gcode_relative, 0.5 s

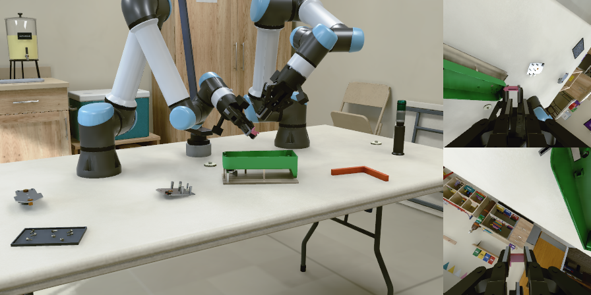R 453 -70 175, 89 -3 -46, -22 85 -47, 22. L 494 -37 237, -32 -52 -79, 22 -86 47, 16. Camera 1699 -909 452, -84 50 -21, 51 86 0

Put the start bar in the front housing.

T1 G91 G1 X-0.1 Y0.0 Z0.0 A0.0 B0.0 C0.0 S0.0
T2 G91 G1 X-8.8 Y-15.1 Z-22.0 A-0.3 B-0.4 C0.5 S15.6
